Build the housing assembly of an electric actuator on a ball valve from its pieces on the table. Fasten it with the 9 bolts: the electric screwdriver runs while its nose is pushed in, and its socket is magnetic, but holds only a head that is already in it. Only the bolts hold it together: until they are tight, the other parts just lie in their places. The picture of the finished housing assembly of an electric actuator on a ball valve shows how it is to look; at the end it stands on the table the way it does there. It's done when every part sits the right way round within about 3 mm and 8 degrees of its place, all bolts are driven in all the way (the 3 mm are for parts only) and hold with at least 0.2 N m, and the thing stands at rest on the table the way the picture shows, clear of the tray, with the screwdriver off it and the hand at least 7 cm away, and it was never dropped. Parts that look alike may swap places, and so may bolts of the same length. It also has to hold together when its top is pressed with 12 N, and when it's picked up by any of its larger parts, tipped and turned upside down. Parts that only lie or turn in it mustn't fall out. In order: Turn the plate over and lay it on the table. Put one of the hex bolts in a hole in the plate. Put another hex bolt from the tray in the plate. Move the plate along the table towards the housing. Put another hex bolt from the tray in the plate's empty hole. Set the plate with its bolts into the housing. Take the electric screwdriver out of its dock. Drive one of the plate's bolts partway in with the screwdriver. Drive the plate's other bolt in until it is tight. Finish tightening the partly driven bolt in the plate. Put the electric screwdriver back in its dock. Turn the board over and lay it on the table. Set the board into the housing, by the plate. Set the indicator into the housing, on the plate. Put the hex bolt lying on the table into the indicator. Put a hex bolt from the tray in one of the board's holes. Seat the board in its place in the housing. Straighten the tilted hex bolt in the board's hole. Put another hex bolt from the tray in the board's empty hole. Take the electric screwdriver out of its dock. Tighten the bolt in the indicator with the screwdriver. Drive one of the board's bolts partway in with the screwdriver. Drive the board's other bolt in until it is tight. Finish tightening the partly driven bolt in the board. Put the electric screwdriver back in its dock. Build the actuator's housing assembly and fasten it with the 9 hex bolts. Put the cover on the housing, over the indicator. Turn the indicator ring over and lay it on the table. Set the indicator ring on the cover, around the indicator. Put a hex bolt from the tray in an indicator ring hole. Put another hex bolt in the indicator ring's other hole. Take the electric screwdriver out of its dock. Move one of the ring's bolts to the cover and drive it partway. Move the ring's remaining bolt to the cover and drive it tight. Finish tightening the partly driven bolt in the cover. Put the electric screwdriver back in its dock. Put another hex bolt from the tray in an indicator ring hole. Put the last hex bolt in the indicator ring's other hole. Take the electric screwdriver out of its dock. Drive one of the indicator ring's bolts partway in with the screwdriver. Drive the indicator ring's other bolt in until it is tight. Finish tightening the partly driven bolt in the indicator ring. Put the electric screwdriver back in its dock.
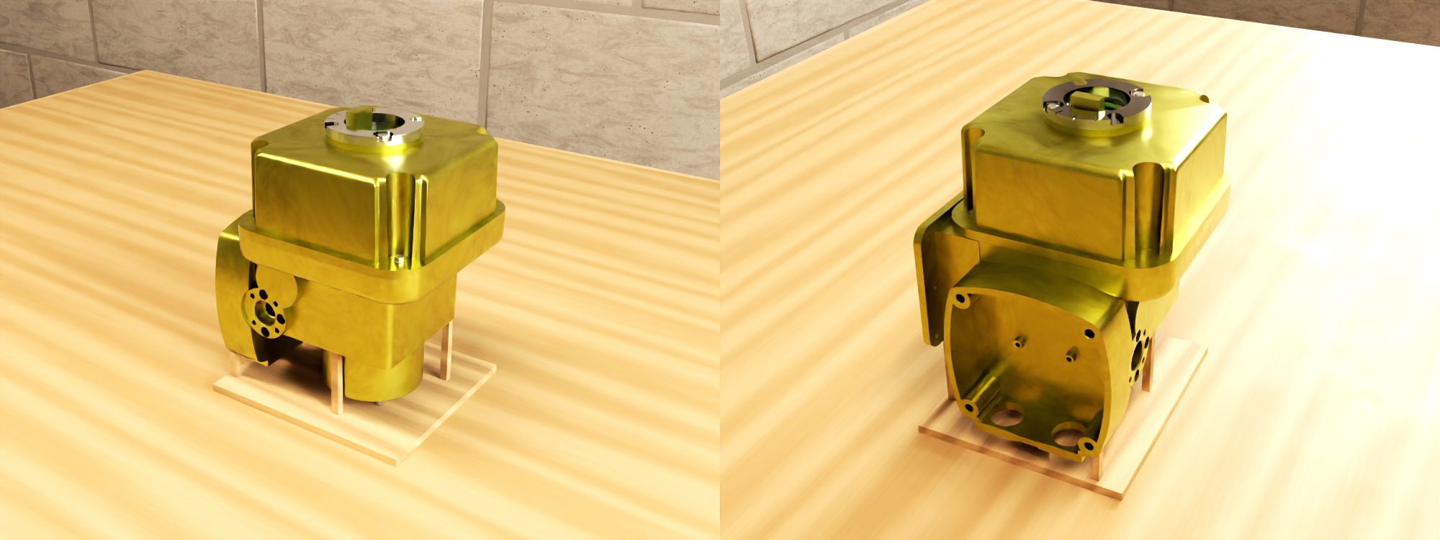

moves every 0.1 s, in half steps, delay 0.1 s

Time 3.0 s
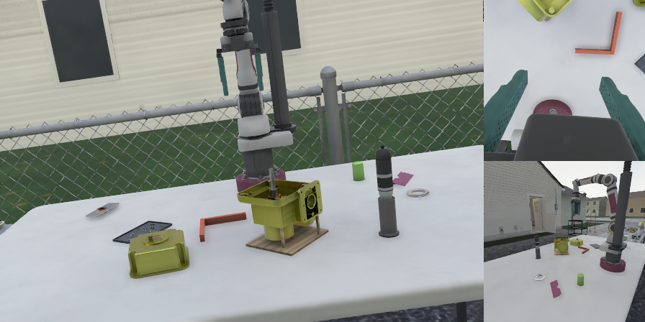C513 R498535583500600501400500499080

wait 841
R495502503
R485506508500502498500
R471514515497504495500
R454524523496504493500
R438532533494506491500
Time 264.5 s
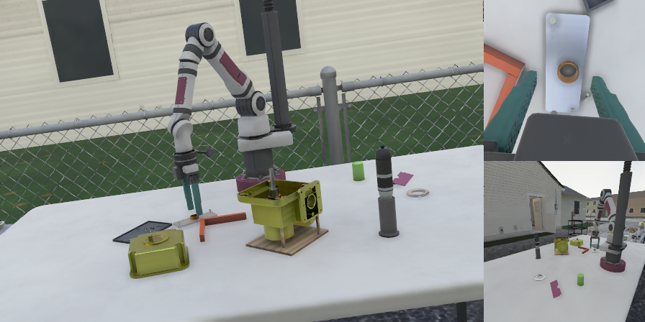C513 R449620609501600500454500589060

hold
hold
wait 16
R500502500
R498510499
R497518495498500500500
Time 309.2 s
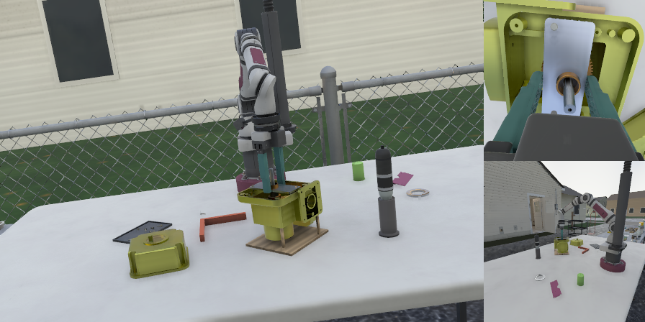C513 R509593550499600499433499426046

hold
hold
R500500502
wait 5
R500502502
R500508502
R500514502
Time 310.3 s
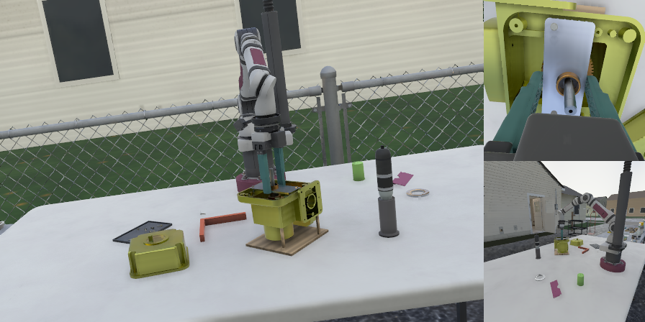C513 R509593550499600499433498426046

R500514502
R500512502
R500508502
hold
hold
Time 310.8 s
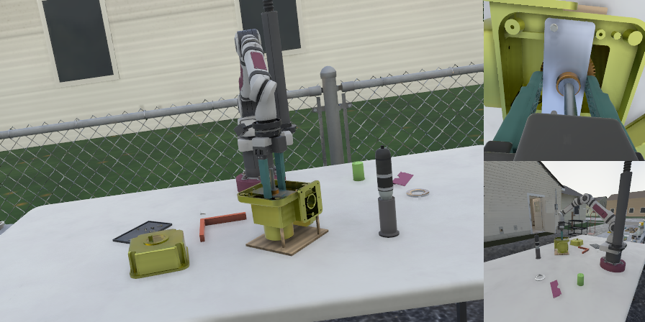C513 R509596550499600499433498425046

hold
hold
hold
hold
hold
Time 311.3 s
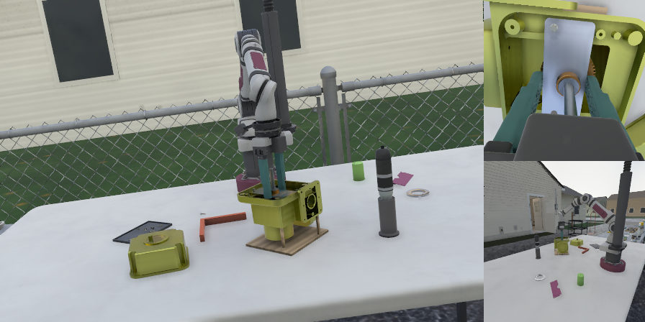C513 R509596550499600499433499425046

hold
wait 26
R500502502500500500514
R500502502500500500508
hold
hold
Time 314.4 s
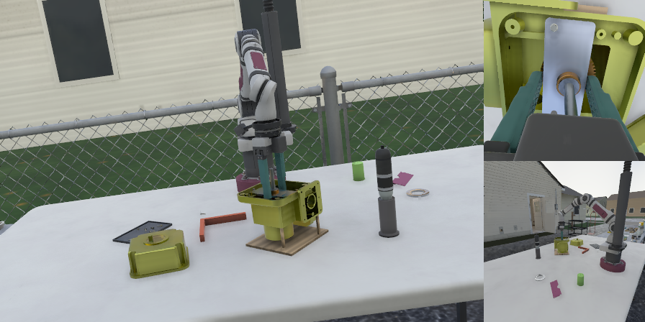C513 R509596550499600499433499425054

hold
hold
hold
hold
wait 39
R498496500
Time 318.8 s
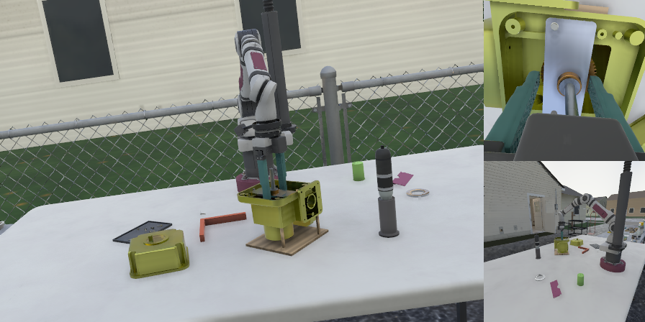C513 R509596550499600499433499425054

R498492500
R503484497
R509474494
R520468489498504500500
R535464481496506499504
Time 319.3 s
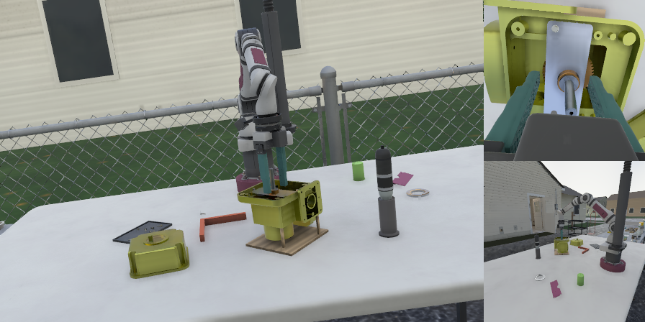C513 R510592549499600499433498426054

R552458475493508498500
R567454470493512498500
R580456473491514496500
R588458481490514494500
R593462492490514492500
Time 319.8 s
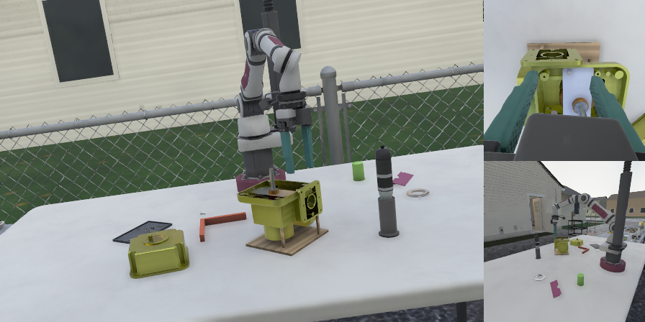C513 R527580542500600492425495434058

R597466500489514490500
R597470510489516490500
R596476516491516490503
R593490521493514487500
R585504521493514487495
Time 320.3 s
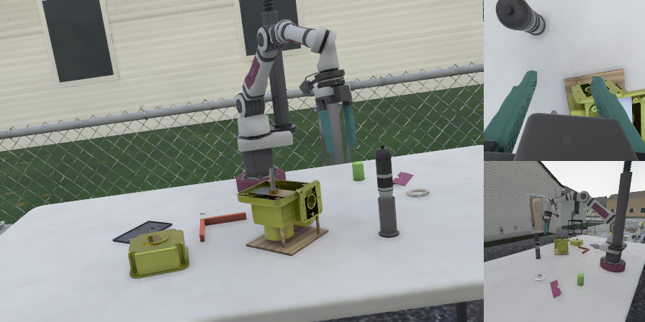C513 R556572545506598482415496447061

R569516514493512489500
R551522506496508491500
R531520501
R516516496499502496500
R507510496
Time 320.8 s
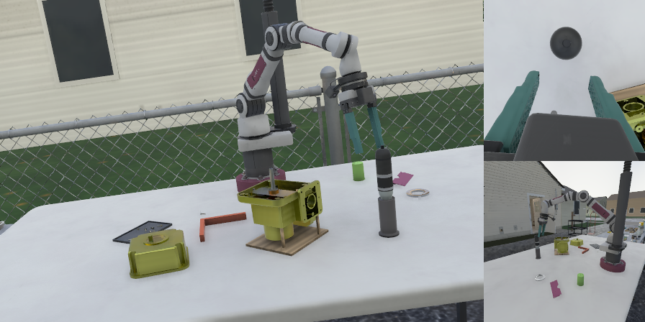C513 R569577547511597479412500453055

hold
hold
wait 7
R500502500
R501506498
R502512493
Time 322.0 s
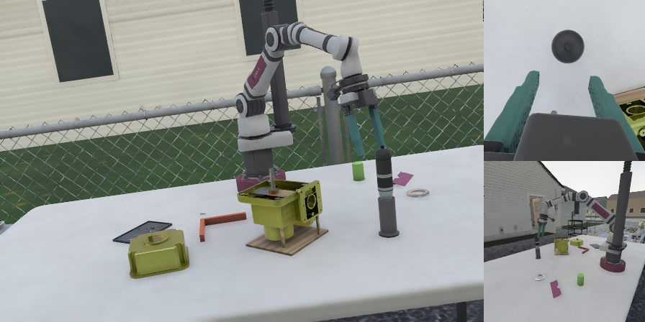C513 R569577547512597478412500453055

R505520486
R508530482
R511538479
R513542476
R513538476
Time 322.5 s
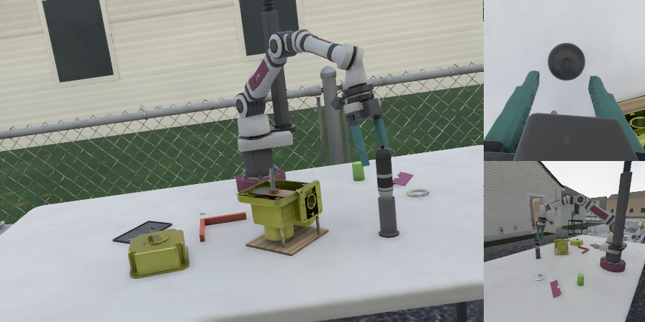C513 R571584543511597479412500453055

R513532478
R512524483
R509516486498498500460
R506508490498500500460
R503504495500500498460
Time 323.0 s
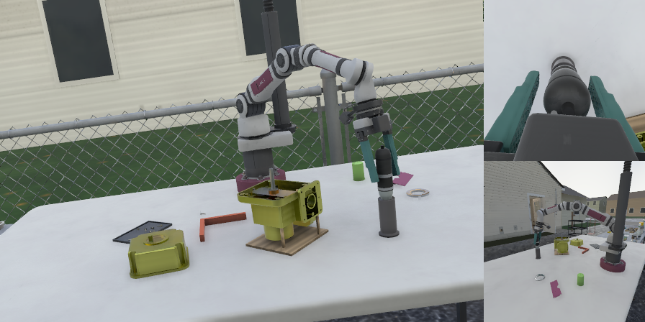C513 R574592538511597479412500453055

R501500498500500498460
R502500500500500500464
hold
hold
hold
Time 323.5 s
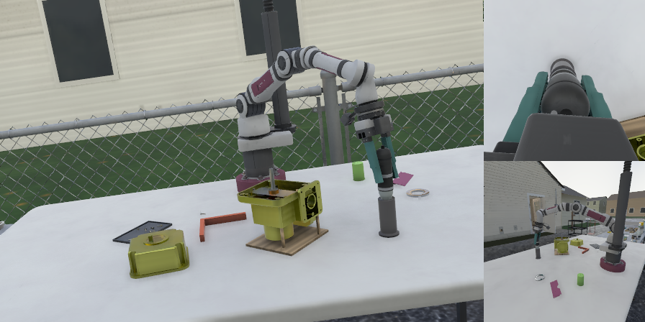C513 R574593537511597478412499453036

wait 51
R502496500
R500490500
R500478500
R500462500
R500444500
R500428500
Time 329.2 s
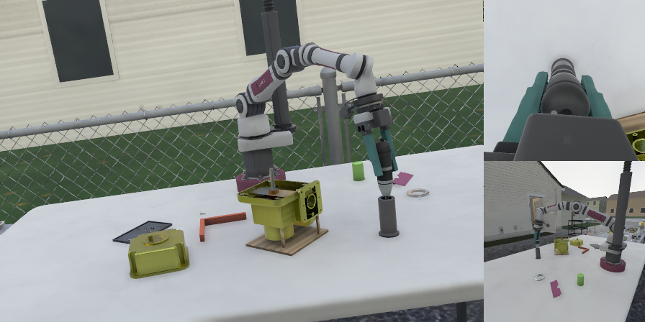C513 R574587537511597479412500453036

R494422501500502500500
R480424503500506500500
R460430505500510500500
R442436508500514500500
R425444512500520502500
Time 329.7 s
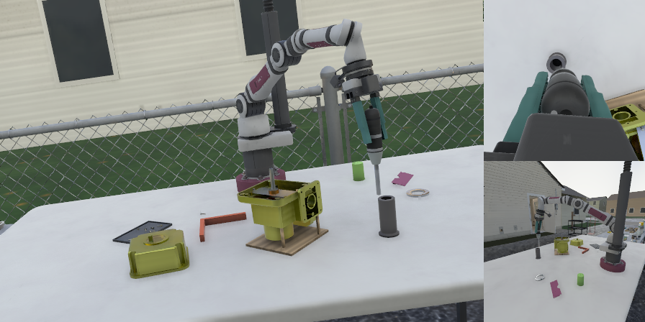C513 R566565538510597478409500459036

R408452512502524501500
R398462514502526501500
R397470514502526501500
R400478514502524501500
R406488512502524501500
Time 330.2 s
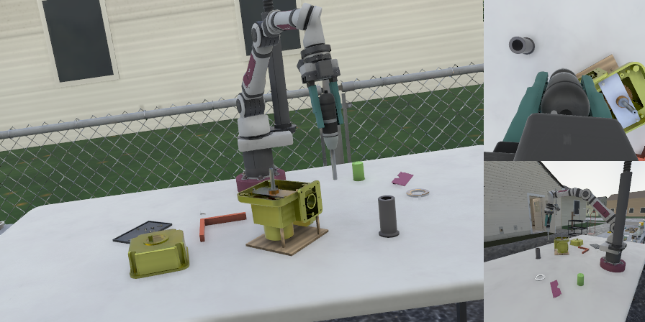C513 R542556541505597477402501479036

R418498511501522504500
R438506509501516504500
R458510506500510502500
R476510504500506500500
R488506503
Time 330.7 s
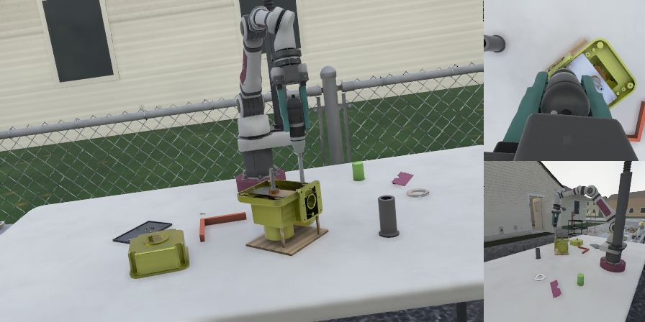C513 R525558543501597477400500494036

hold
hold
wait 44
R495500497
R490502494
R490504492
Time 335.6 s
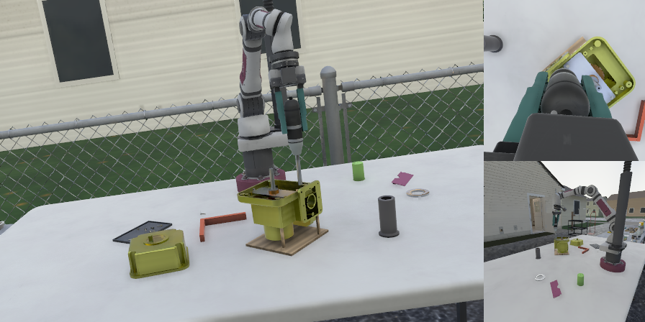C513 R524558542501597477400500495036

R492504492
R492502494
R495500497
R498500499
R500502500
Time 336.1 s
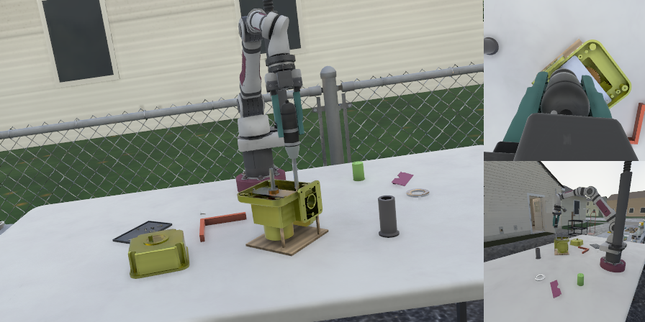C513 R522560541501597477400500495036

R500504500
hold
R500500500
hold
hold
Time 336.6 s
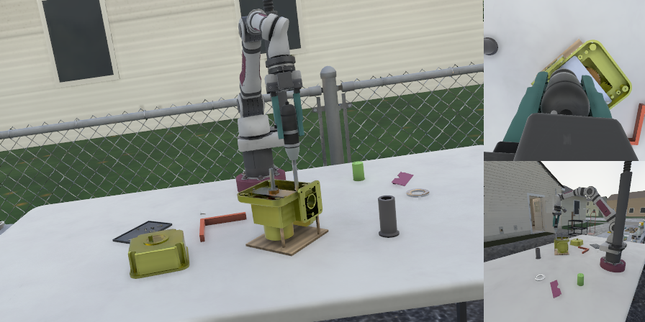C513 R522560541501597477400500495036

R500502500
hold
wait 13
R500504500
R500506500
R500506500
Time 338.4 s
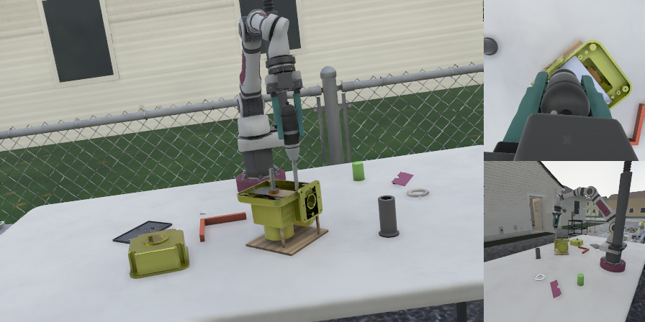C513 R522561541501597477400500495036

R500506500
R500506500
R500506500
hold
R500506500
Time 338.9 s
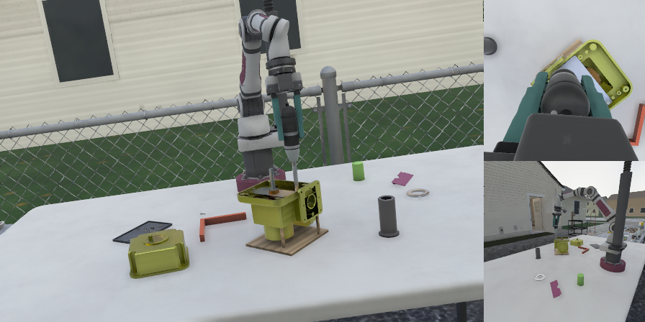C513 R522561541501597477400500495036

hold
R500506500
hold
R500508500
hold
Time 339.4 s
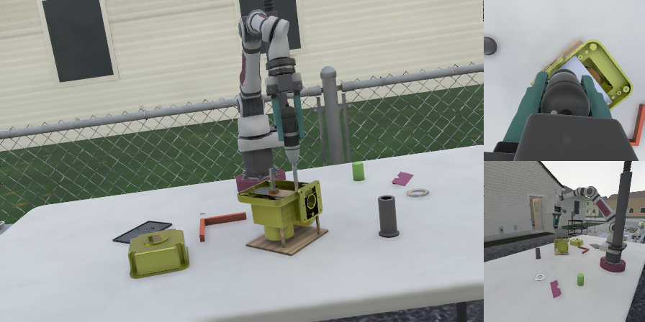C513 R522562541501597477400500495036

hold
hold
R502508500
hold
hold
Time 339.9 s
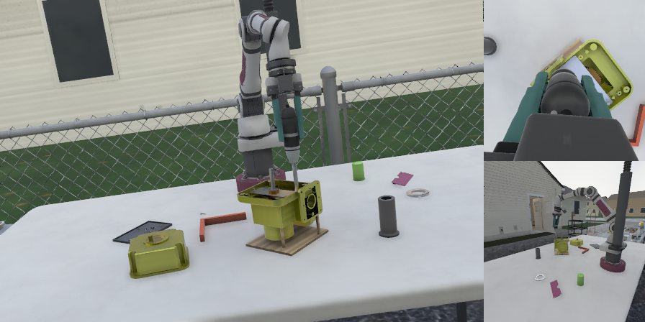C513 R522562541500597477400499495036

R500506500
hold
hold
hold
hold
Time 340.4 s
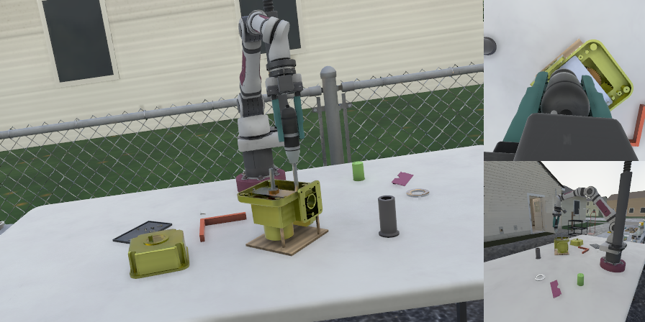C513 R522562541501597477400499494036

hold
R500504500
R500500500502502500500
R500494498
R500490500
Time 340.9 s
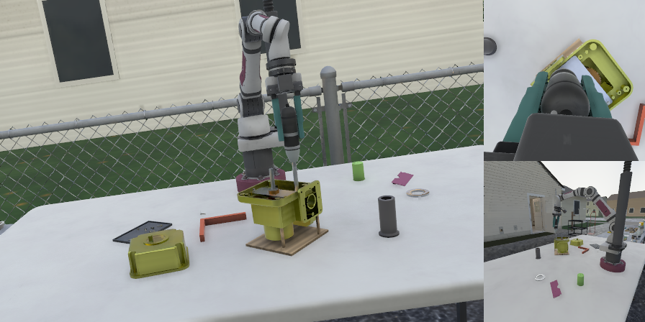C513 R522562541501597477400499495036

R498478500
R496464501
R489458507
R479450513
R465448525
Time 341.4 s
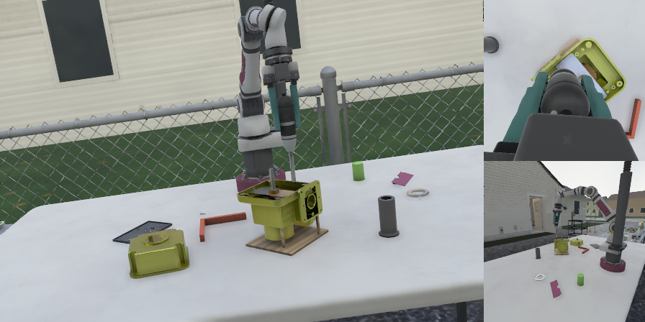C513 R519552542501597478400500495036

R449454537
R440470543
R436488542
R440514541
R451536536
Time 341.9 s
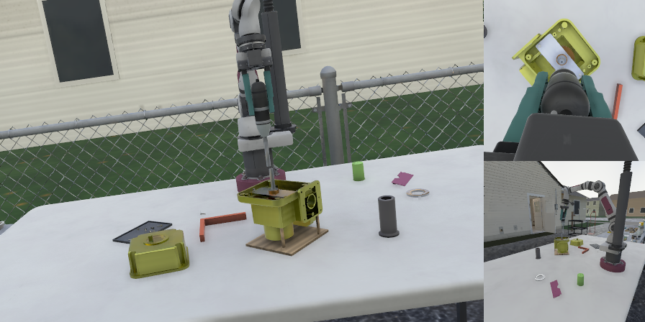C513 R505546552501597477400500495036

R465542527
R479540517
R490532509
R497520503
hold
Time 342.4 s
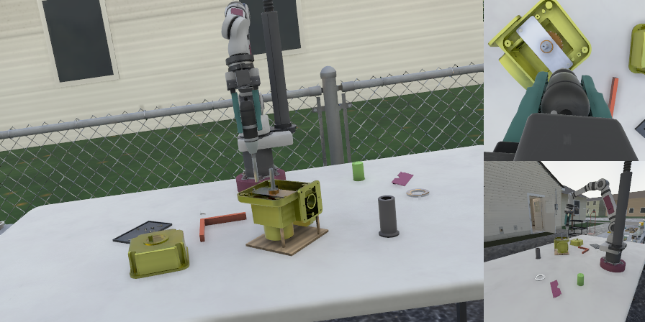C513 R498558557501597478400500495036

R500500500
hold
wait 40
R497498497
R494500493
R491504490
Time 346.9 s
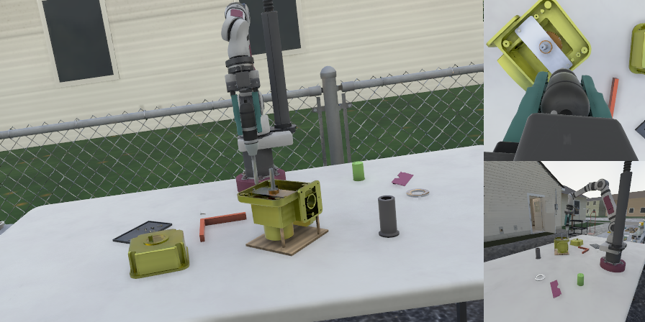C513 R498558556501597478400500495036

R489504490
R490504492
R495504495
R497502497
R500502498
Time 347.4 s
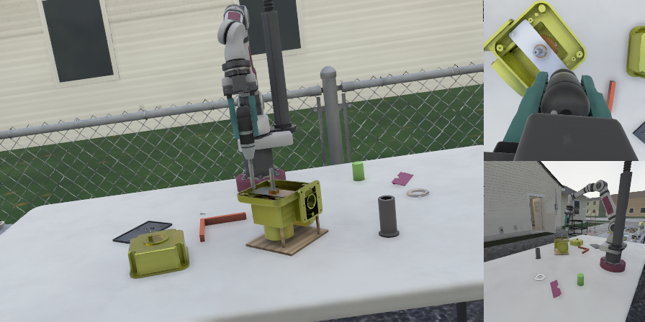C513 R496560554501597478400500495036

R500502500
R500502502
hold
R500500500
R500500500
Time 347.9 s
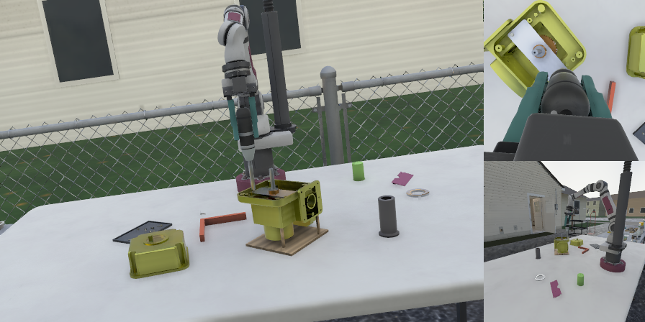C513 R496560554501597478400500495036

R500502500
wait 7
R500506500
hold
R500506500
hold
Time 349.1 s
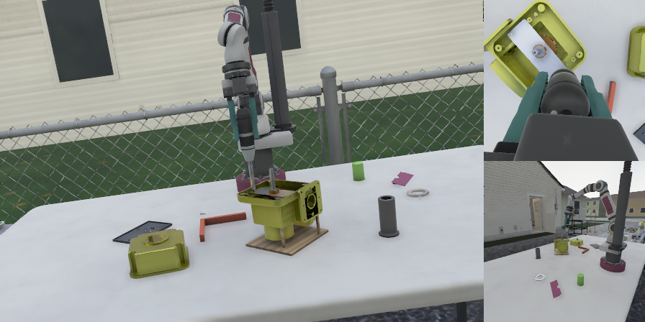C513 R496561554501597478400500495036

R500506500
R500506500
hold
R500506500
hold
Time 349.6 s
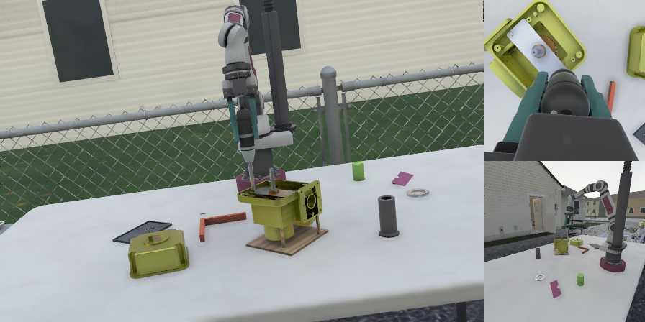C513 R496561554501597477400499495036

R500506500
R500508500
hold
hold
hold
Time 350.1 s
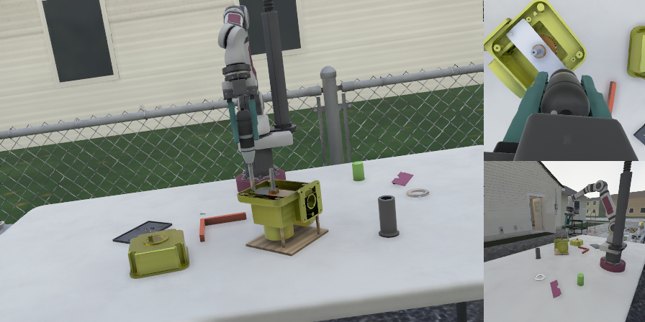C513 R496562554501597477400500495036

R502506500
R502508500
hold
R500506500
hold
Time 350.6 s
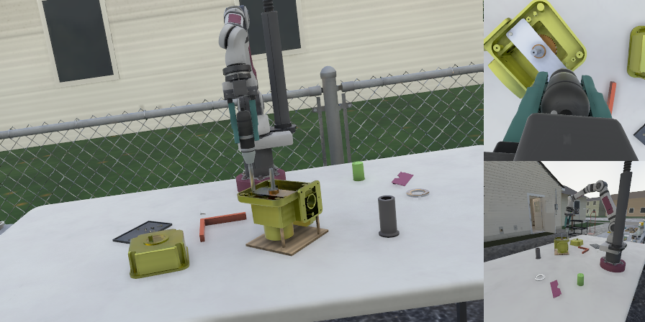C513 R496562554500597478400499495036

R500508500
hold
hold
hold
hold
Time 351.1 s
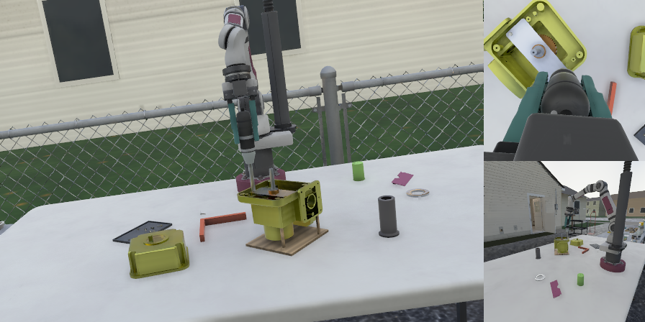C513 R496562554501597477400500495036

hold
R500508500
hold
hold
hold
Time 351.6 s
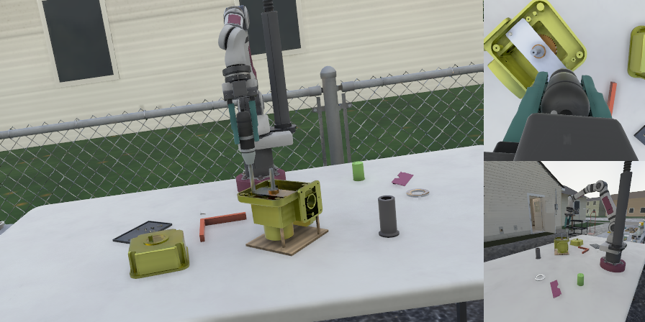C513 R496563554501597477400500495036

hold
hold
hold
R500508500
hold
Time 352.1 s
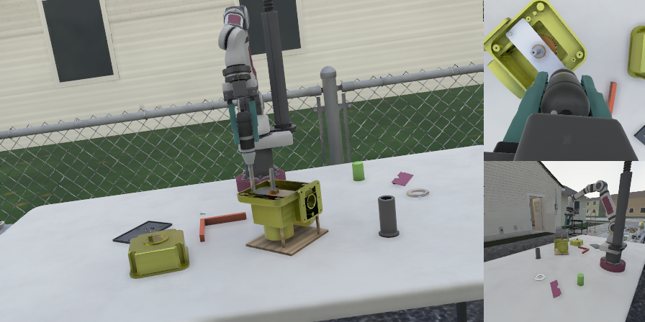C513 R496563554501597477400500495036

hold
hold
hold
R502508500
hold
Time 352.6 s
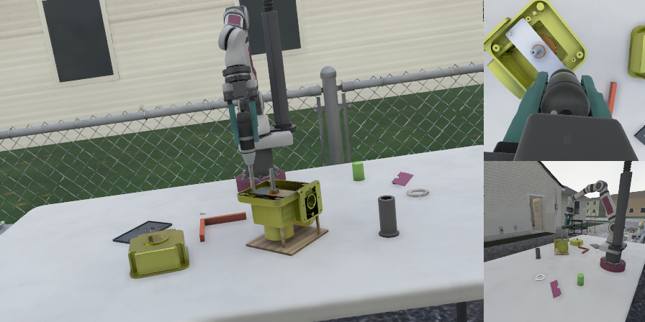C513 R496563554500597478400499495036

hold
hold
hold
hold
R500508500
